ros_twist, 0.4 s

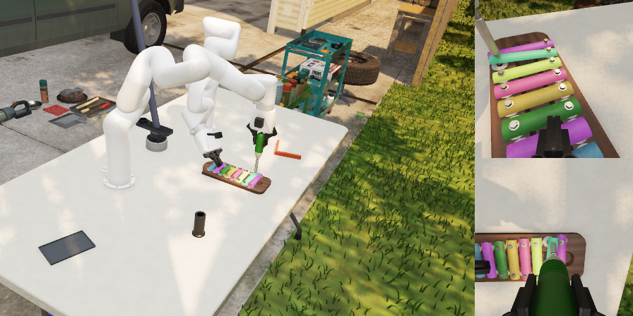R 492 51 190, 3 4 -100, 100 4 3, 35. L 331 -3 49, 78 -26 -56, -31 -95 1, 0. Camera 1058 -1475 1010, -35 80 -49, 88 46 12

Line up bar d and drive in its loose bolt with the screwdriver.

right_twist: {linear: {x: -0.005, y: 0.005, z: 0.000}, angular: {x: -0.01, y: -0.03, z: 0.00}}
right_gripper: {position: 0.026}
left_twist: {linear: {x: 0.000, y: 0.000, z: 0.000}, angular: {x: 0.00, y: 0.00, z: 0.00}}
left_gripper: {position: 0.001}
